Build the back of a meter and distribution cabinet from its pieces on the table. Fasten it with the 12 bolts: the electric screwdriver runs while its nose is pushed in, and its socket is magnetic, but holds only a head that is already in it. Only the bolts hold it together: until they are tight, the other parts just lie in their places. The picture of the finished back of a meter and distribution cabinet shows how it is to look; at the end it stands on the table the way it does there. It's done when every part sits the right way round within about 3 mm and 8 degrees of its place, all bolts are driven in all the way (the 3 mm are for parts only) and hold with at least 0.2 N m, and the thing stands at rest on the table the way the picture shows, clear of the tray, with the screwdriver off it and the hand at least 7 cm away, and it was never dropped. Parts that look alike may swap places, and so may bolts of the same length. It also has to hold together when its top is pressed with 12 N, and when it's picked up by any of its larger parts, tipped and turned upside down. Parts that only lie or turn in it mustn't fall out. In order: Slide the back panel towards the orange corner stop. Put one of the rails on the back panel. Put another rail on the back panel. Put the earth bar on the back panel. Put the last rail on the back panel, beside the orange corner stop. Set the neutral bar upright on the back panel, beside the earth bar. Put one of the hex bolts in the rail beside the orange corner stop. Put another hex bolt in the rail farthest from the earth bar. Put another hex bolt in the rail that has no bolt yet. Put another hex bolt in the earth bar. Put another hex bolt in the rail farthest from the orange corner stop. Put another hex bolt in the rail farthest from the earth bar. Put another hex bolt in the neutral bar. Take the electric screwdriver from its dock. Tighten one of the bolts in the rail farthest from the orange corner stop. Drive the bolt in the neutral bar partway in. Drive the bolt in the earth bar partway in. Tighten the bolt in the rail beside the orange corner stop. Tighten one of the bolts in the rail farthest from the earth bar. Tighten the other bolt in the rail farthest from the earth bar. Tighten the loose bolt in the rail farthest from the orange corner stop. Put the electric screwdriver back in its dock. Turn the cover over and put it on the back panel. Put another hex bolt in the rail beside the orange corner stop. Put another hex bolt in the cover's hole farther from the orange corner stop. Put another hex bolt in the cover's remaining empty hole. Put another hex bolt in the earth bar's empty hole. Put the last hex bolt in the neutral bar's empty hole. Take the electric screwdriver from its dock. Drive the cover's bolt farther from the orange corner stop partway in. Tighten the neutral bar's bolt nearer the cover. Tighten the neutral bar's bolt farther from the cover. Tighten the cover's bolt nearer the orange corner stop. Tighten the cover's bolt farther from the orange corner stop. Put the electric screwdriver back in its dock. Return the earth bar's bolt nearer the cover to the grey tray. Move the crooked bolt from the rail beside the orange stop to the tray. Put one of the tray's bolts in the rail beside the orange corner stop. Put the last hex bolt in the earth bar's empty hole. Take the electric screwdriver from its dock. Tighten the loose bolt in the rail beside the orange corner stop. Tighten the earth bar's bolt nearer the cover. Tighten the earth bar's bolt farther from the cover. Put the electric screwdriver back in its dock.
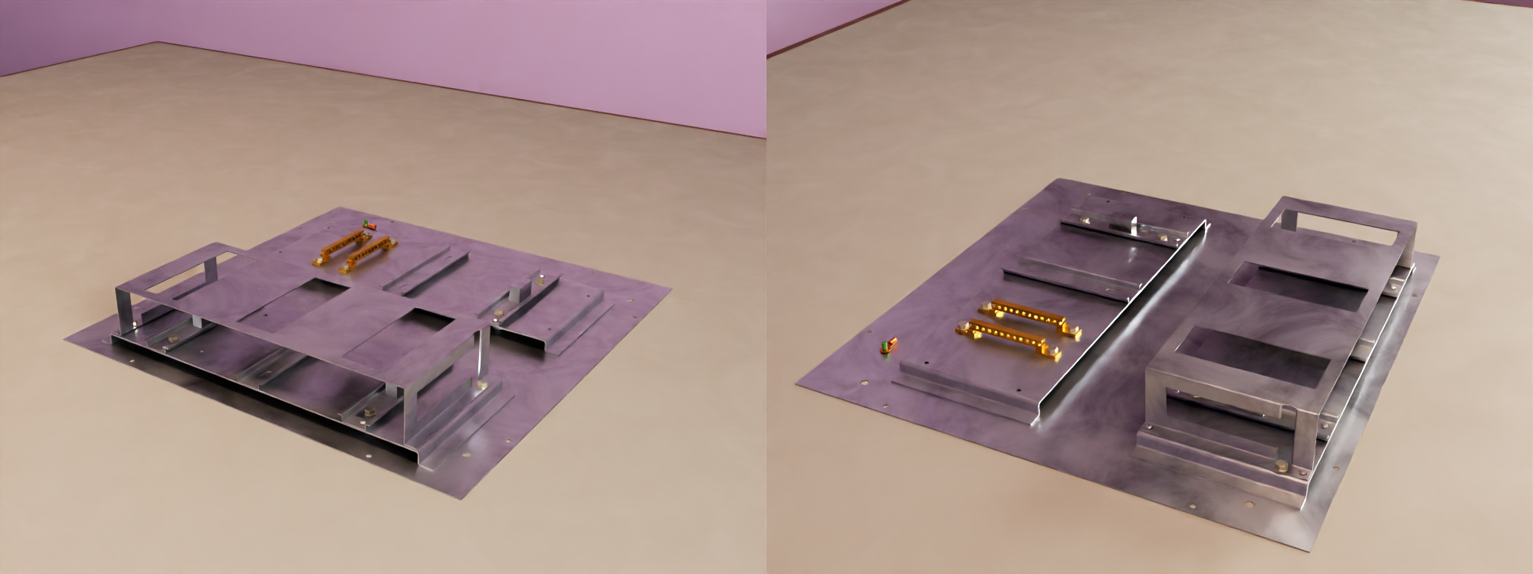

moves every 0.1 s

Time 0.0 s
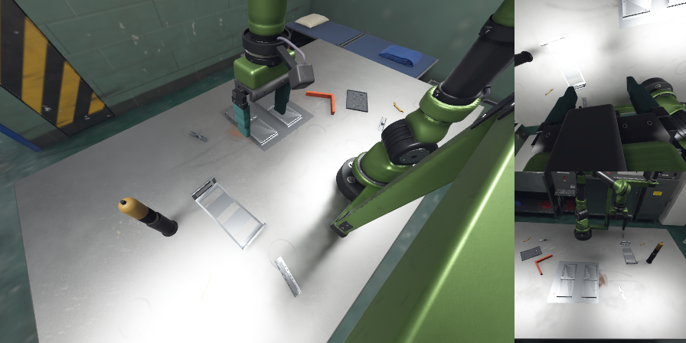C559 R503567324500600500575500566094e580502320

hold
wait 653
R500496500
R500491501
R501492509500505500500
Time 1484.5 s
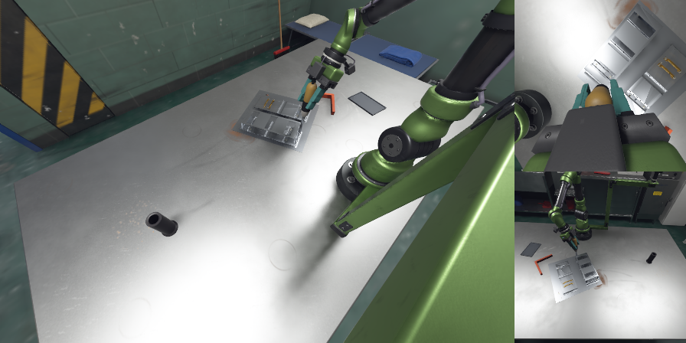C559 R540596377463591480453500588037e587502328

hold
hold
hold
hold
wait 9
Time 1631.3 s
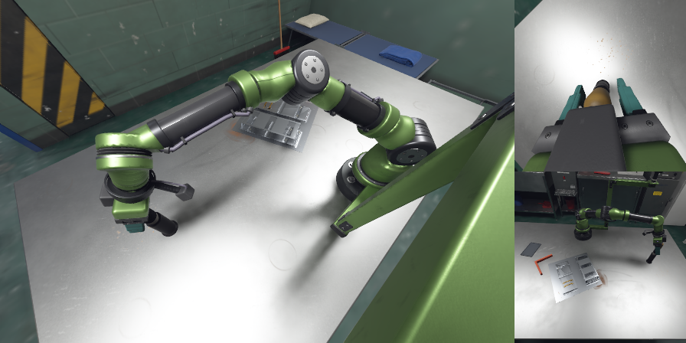C559 R430599281458590491476498597060e520545328

hold
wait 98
R501499500
R505495501
R510490502
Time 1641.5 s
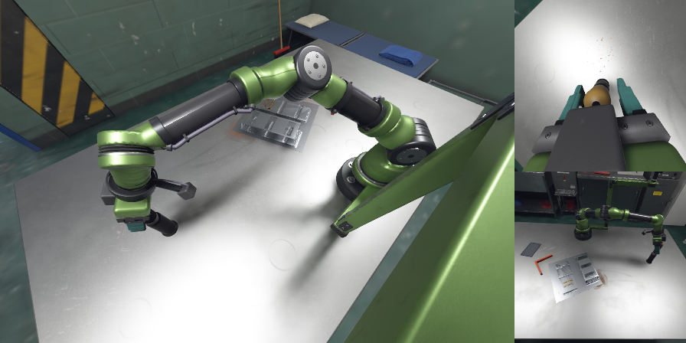C559 R432597281458590491476498597060e521544329

R517481504
R523474507
R524471507
R523470507500501499500e517480512
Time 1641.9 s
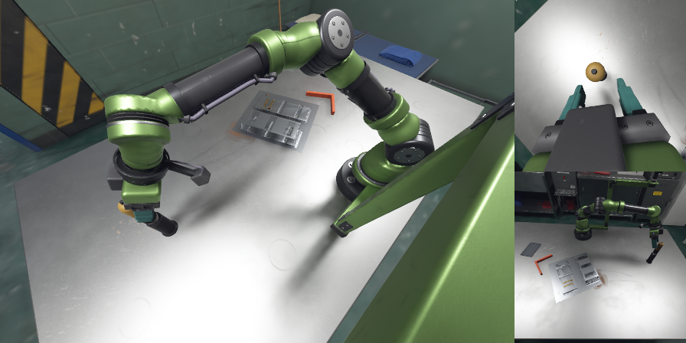C559 R441586284457590491477498597060e528535335

R518473510500503499500
R515479516500507498500
R518491528500514496500
R523501538500520495466
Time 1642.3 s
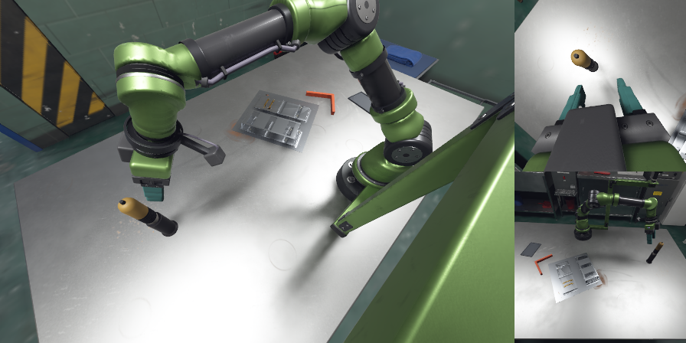C559 R450579294460592498492499600060e535527339

R525506544500523495500
R525507546500524495500e521488517
R525509547500524495500
R525511547499523495500
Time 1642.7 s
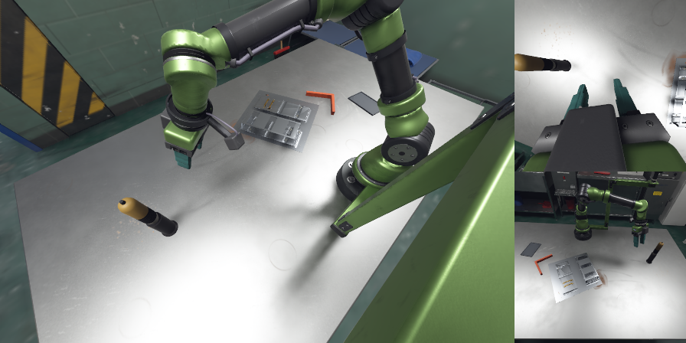C559 R461583314468594510528499596042e545521346

R525512548498523495500
R524513548498523495500e518495515
R522514548498523495500
R521514547497523496500
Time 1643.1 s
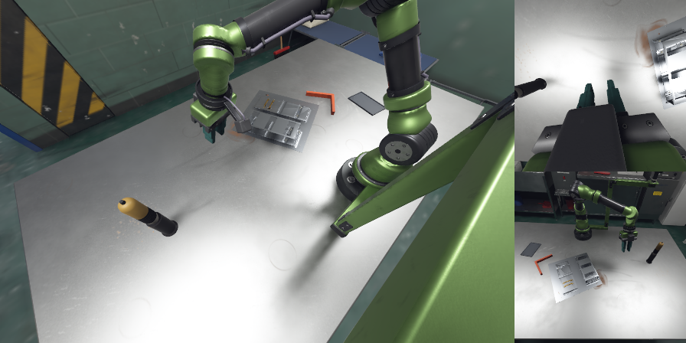C559 R471589336479597516560500580026e554518353

R522514547497523497500
R523514546497522496500e515501514
R523514546497522497500
R523516546497522497500
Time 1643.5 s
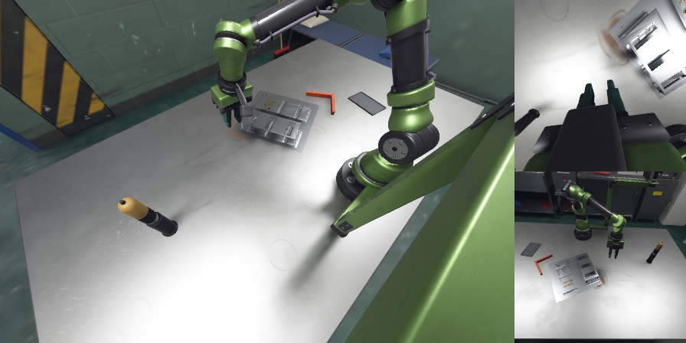C559 R482595356489598517584500554026e561518359

R523517545496522498500e513505516
R524518544496522498500
R524518543496521498500
R523519543496521499500
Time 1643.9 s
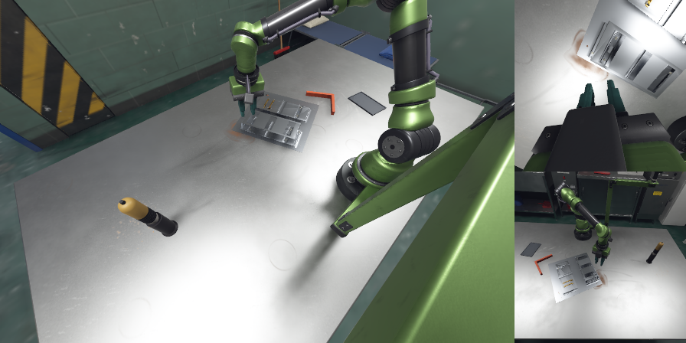C559 R492603376497599512597500524026e567520365

R523519544496521499500e512511518
R523519543496521499500
R522521542496521500500
R521523540496520501500
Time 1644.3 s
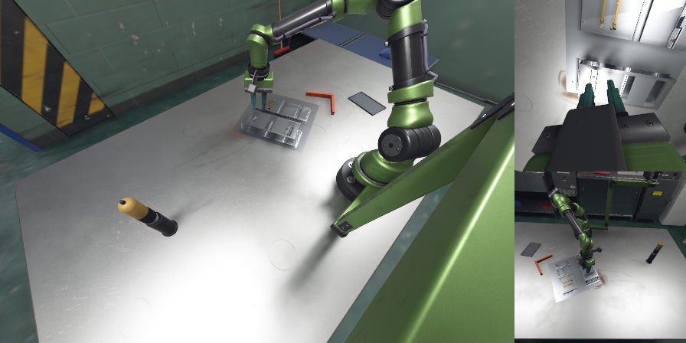C559 R502612395500600506600500492026e571525373

R521525540497519501500e510517519
R521525539497519500500
R519521533497516501500
R515516526498512501500
